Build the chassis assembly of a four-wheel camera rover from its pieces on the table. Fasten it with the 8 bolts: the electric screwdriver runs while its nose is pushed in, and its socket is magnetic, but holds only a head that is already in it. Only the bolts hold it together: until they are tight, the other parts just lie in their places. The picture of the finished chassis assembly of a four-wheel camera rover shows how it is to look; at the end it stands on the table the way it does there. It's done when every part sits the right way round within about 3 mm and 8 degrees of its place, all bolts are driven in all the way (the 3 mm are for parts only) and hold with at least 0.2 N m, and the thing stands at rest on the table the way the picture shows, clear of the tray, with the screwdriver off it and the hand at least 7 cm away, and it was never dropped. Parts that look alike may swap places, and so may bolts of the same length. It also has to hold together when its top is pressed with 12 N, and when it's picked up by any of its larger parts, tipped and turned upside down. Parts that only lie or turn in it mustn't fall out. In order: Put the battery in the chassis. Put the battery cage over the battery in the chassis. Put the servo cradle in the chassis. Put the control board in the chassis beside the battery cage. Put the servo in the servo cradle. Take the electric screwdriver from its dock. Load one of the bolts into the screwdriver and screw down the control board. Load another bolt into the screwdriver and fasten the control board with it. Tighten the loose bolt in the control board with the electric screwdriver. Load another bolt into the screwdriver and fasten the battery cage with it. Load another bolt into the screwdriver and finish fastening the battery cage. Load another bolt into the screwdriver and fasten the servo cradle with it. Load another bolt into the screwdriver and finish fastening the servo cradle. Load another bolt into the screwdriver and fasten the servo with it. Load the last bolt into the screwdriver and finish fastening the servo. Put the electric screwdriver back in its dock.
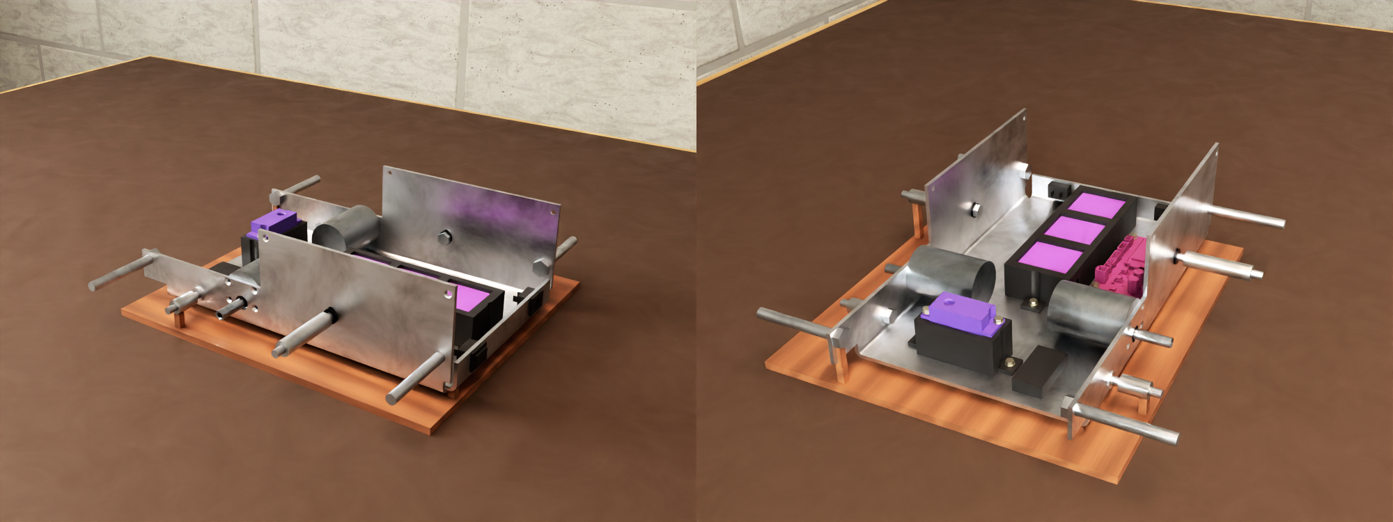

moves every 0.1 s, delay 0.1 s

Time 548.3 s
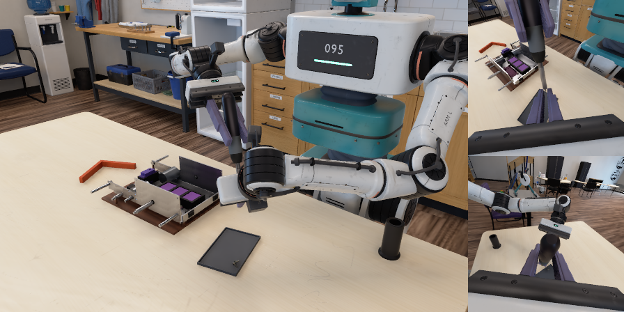C525 R503578437536549421409501459029e460562562 L506613431490567574598492520009e583581403

L501501498
L501502495500500500491
R497500502 L501503492498499499500
R491501506501499501500 L502506489495497496500
R482501512504498502500 L501508488491495493500
R474499517504497502500 L500511489487494490500
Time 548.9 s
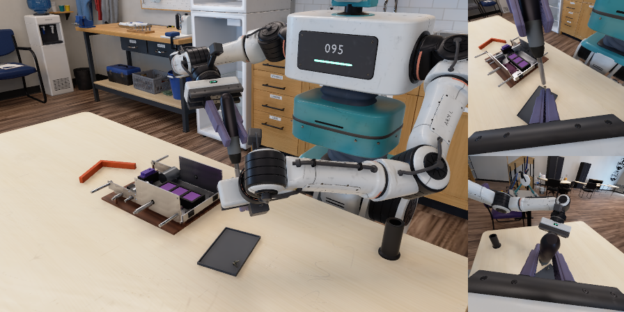C525 R499579440536551422409500458029e461560565 L507615426491572569596488525002e583579402

R468500524504495503500e505483522 L500515491483492487500
R466503530504494504500 L499516493480490486500
R464502533504494504500 L499516494479488487500
R464502535505494504500 L500515493479488488500
R464501535505493504500 L500515493478488489500
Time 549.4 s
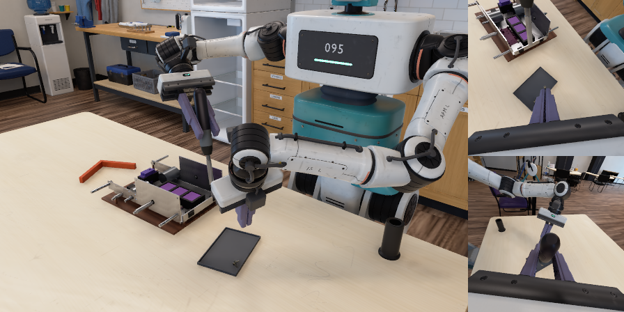C525 R483580454540558429414499449029e464551576 L507622423500591541586479546001e578575403

R463502535505493503500 L500514492477487490500
R462503535505493503500 L499513492477486492500
R462503534505493504500 L500514492478487493500
R461503534505493504500 L500515493481489495500
R460502534505493503500 L500516494485491497500
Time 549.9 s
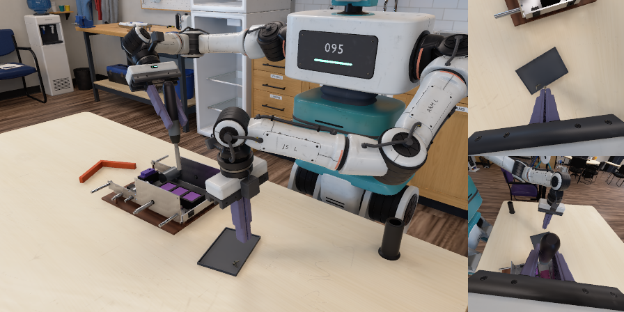C525 R460581475546567442422498437029e466549579 L507631418511599499567493574001e572574408

R460503534505493503500 L500516497490494498500
R461505533505493503500 L500517499495497499500
R465507531505494503500e493502486 L500514499498499499500
R469509528505494503500 L500510499
R474513523504495503500 L499505500
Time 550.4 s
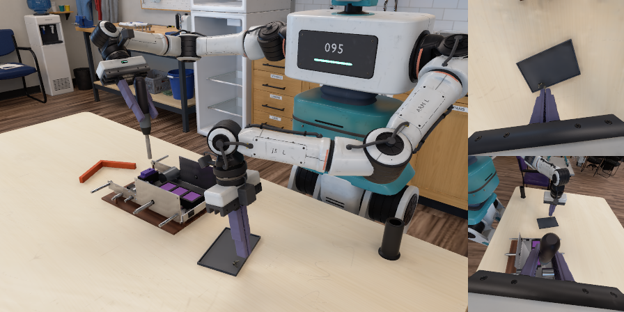C525 R440583492549573453431500428029e462551572 L507638417515598490563499578001e570576412

R480518516504497502500 L500502501500500501500
R487524510503498501500 L500500500
R492528506
R496529503
R499526502501500501500
